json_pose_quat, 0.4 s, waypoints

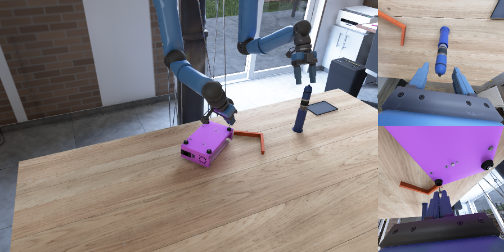R 470 -58 872, -19 53 -83, -93 -36 -1, 6. L 478 294 999, 50 -8 -86, 15 99 0, 58. Base. Camera 1356 -606 1547, -77 31 -56, 37 93 0
{"right": {"position": [0.470, -0.058, 0.872], "rotation": [0.171, -0.789, 0.540, 0.240], "gripper": 0.006}, "left": {"position": [0.478, 0.294, 0.999], "rotation": [0.259, 0.073, 0.963, -0.020], "gripper": 0.058}, "base": [0.000, 0.000, 0.000]}

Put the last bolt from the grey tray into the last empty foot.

{"right": {"position": [0.471, -0.059, 0.868], "rotation": [0.171, -0.789, 0.540, 0.238], "gripper": 0.000}, "left": {"position": [0.481, 0.294, 0.993], "rotation": [0.260, 0.074, 0.963, -0.022]}}
